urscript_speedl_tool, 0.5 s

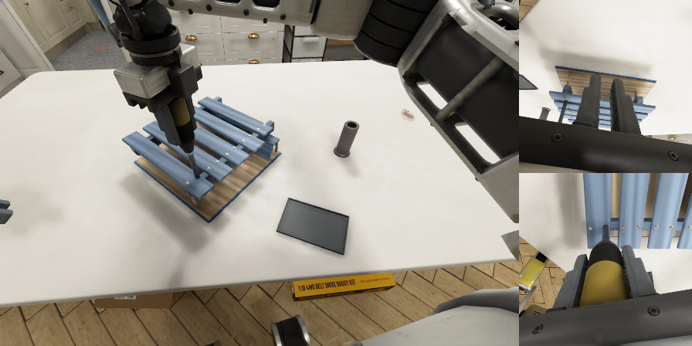R -135 240 309, 0 100 0, 42 0 91, 36. L -378 275 167, 35 87 35, -71 0 70, 12. Base. Head -15 49. Camera 460, 0 75 66, 100 0 0

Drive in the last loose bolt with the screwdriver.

speedl(in_tool([0.000, 0.001, -0.016, 0.00, 0.00, 0.00]), a=5) # right
rq_move(208) # right
speedl(in_tool([0.000, 0.000, 0.000, 0.00, 0.00, 0.00]), a=5) # left
rq_move(227) # left
set_base([0.000, 0.000, 0.000])
set_head([0.00, 0.00])
